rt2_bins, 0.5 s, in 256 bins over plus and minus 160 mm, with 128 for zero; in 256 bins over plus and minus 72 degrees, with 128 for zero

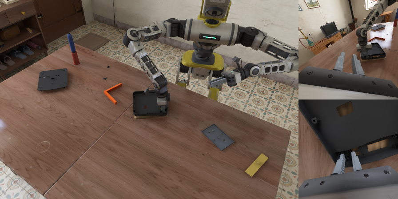R 433 -192 788, -4 13 -99, -98 -19 1, 21. L 422 43 1025, 45 -86 -22, -82 -30 -50, 23. Base. Camera 1328 -82 1748, -70 -15 -70, -22 97 1

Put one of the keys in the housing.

0 128 128 128 127 128 128 197 128 128 128 128 128 128 202 128 128 128
